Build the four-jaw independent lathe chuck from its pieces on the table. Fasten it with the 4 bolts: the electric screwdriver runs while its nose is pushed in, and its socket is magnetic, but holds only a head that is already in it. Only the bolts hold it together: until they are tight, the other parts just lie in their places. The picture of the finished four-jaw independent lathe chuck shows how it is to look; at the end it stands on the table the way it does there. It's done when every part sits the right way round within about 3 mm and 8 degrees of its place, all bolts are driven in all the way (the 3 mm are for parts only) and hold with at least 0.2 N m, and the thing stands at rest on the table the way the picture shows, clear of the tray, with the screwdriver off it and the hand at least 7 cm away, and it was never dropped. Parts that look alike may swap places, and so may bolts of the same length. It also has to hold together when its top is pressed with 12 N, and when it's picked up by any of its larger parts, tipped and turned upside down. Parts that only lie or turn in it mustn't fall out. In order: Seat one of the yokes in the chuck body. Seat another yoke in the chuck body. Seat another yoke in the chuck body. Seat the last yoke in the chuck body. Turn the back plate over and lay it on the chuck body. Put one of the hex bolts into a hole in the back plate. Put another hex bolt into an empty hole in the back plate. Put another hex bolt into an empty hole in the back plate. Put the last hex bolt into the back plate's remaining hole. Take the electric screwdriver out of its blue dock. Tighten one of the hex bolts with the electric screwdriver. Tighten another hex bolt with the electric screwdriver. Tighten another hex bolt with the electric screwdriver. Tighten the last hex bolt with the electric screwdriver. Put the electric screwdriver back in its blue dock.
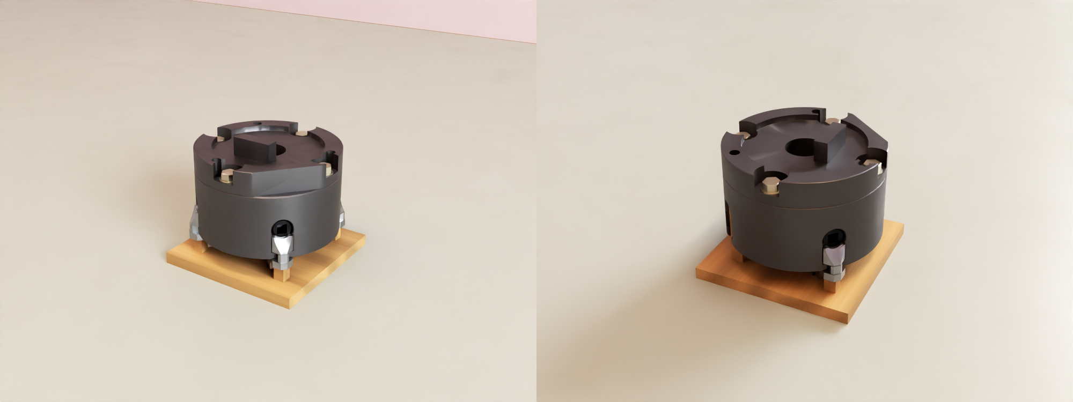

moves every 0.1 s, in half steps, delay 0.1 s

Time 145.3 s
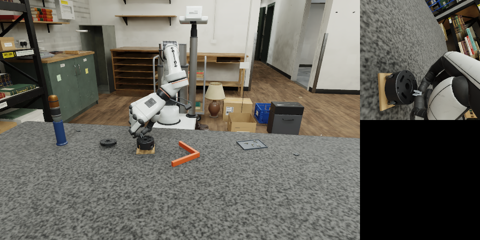C521 R455610483462589525436494423000t525552653i526581656m509564589r486561579l469560572e486530597

R501502497517500518500
R503502496518500520500
R503502496518500522500
R504504498520500521500
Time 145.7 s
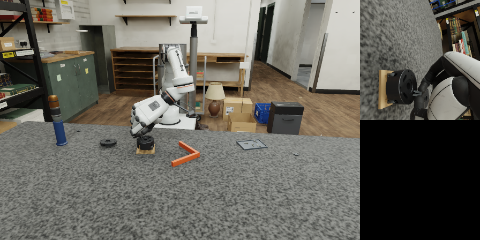C521 R455609483450579535437494422000t525552653i526580656m509564589r486561579l469560572e489535589

R506504499520500521500
R506502499519500524500
R504502500518500520500
R502502499512500514500
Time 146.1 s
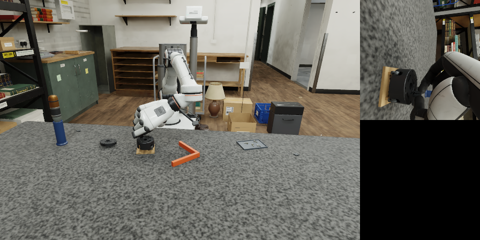C521 R456608482439566544438495422000t525552653i526581656m509564589r486561579l469560572e493541581

R502502499509500509500
R502502499505500504500
R500500500500500500500
R499500503496500497500
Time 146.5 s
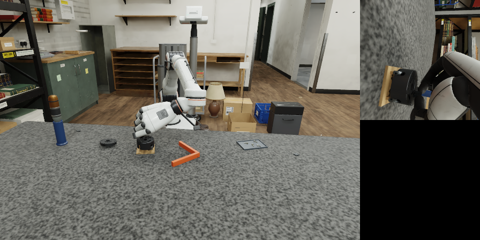C521 R456608482437563546438495422000t524552654i526580656m509564589r486561579l469560572e494542579

R499500503494500492500
R497500504492500489500
R496498505490500490500
hold
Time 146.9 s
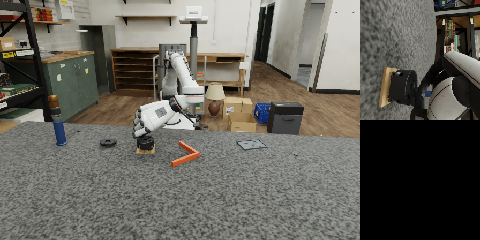C521 R456609482441569542438495422000t525552654i526580656m509564589r486561579l469560572e492540582

R497500504
R499500503
hold
hold
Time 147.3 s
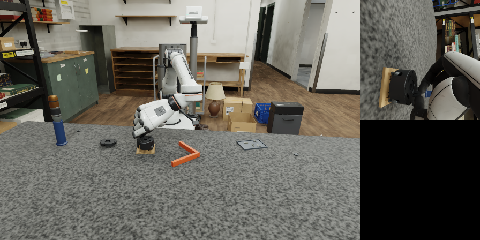C521 R456609482442570542438495422000t525552654i526581656m509564589r486561579l469560572e492539583

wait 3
Ri503485492
hold
R499498503497500495500
R499496503493500490500
R497496504487500484500
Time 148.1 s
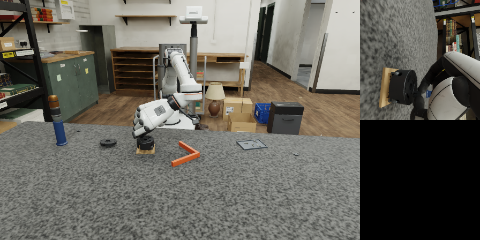C521 R456609482444573540437495422000t525551654i526580656m509564589r486561579l469560572e491538584

R497494504482500480500
R497494504479502477500
R497496504478500476500i503486492
R496498505480500479500
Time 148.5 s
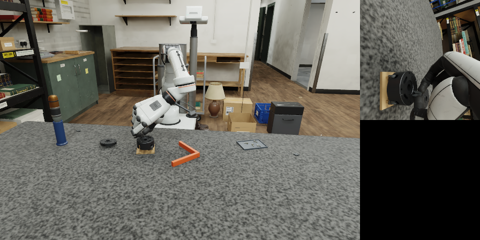C521 R457609482457585530436495423000t525551654i526580656m509564589r486561579l469560572e488533592

R496496505484500483500
R497498504490500490500
hold
hold
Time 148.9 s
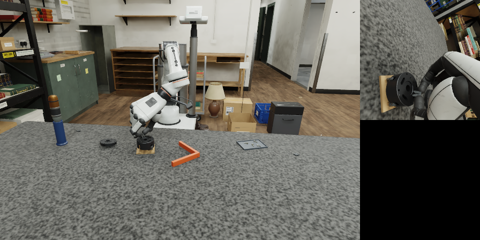C521 R457609482465591523436494423000t525551654i526580656m509564589r486561579l469560572e486530597

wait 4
R498500501
R499502503
R498504505
hold
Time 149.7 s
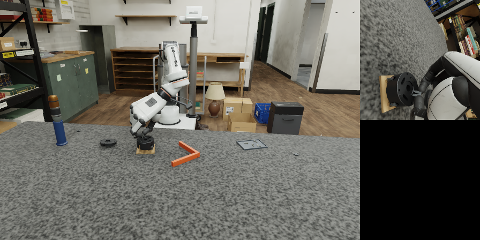C521 R457610482465591523436494423000t525551654i526580656m509564589r486561579l469560572e486530597

R496502502
R496502502
R494502501
R495502503
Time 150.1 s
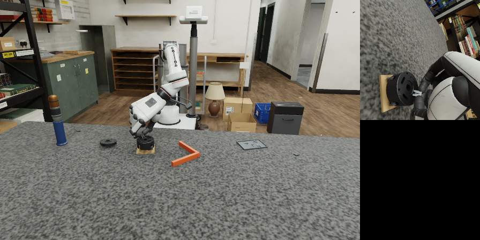C521 R456610482465591523436494423000t525551654i527580656m509564589r486561579l469560572e486530597

R497500504
R498500505504500503500
R501500506506500506500
R501500502510500510500
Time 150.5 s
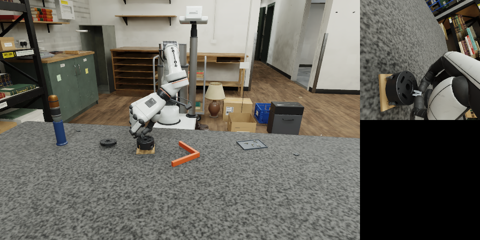C521 R456610483463590524436495423000t525551654i527580656m509564589r486561579l469560572e486530597

R502502499513500516500
R501502497517500518500
R502502495518500520500
R503502496518500522500
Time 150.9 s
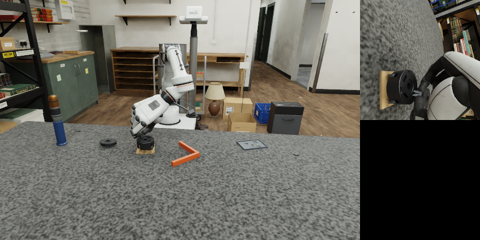C521 R456609482452581533437495423000t525551654i527580656m509564589r486561579l469560572e489534590

R505502497520500521500
R504502500520500521500
R504502500518500522500
R504502500517500518500
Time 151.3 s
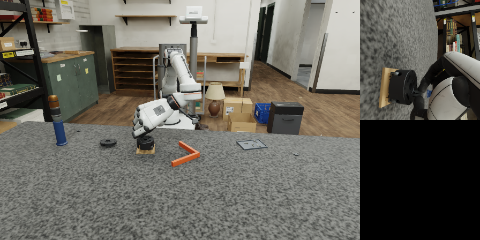C521 R456609482441568543438495422000t525551654i527580656m509564589r486561579l469560572e492540582

R504502498511500512500
R502500499506500506500
R500500500
R500500500500500500500
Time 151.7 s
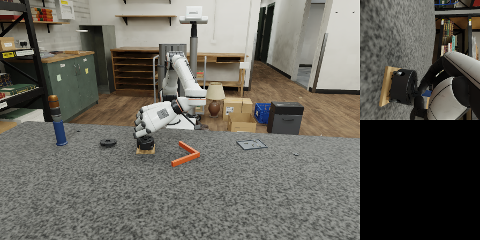C521 R457608482437563546438495422000t525551654i526580656m509564589r486561579l469560572e494543579

R500500500495500496500
R497500504493500490500
R495498507491500487500
R496498505493500490500
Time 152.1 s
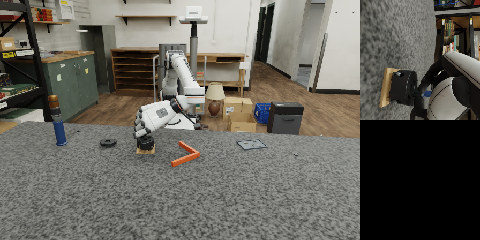C521 R457608482441568543438496422000t525551654i526580656m509564589r486561579l469560572e493540582

hold
Rt503514494
hold
hold
